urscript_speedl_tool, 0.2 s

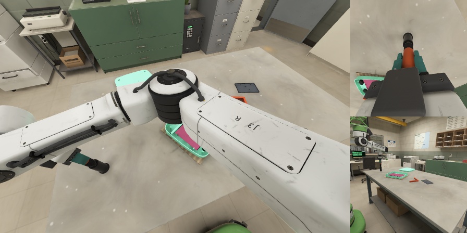R -337 433 113, 0 100 1, -94 -1 35, 30. Base. Head -20 56. Camera 1368, 0 83 56, 100 0 0

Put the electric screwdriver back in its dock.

speedl(in_tool([-0.001, -0.002, 0.016, 0.00, 0.00, 0.00]), a=5)
rq_move(255)
set_base([0.000, 0.000, 0.00])
set_head([0.00, 0.00])
